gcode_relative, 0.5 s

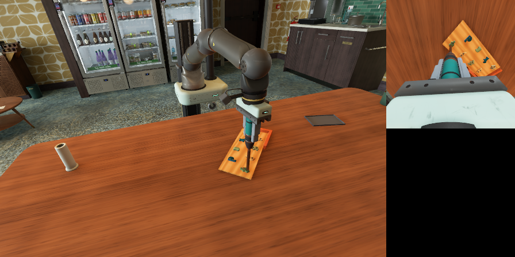R 756 28 168, 0 3 -100, -99 -12 -1, 33. Base. Camera 1218 -241 522, -84 15 -53, 22 97 -8

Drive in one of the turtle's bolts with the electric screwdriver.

G91 G1 X0.0 Y-0.3 Z-0.6 A0.0 B0.0 C0.0 S22.8
